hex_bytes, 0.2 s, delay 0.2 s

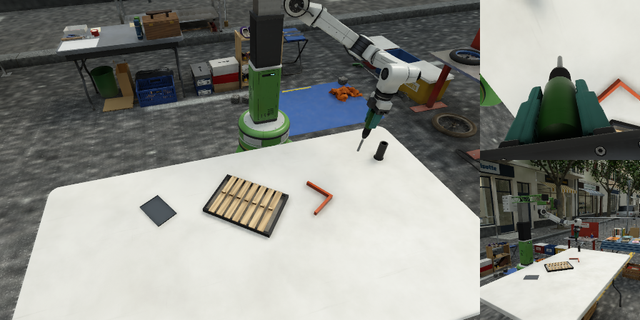R 543 755 1034, -11 99 -1, 7 0 -100, 37. Base. Camera 1032, -2 68 73, 100 3 0

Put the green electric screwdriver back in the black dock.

9F17177967FC87F802FFF800800800
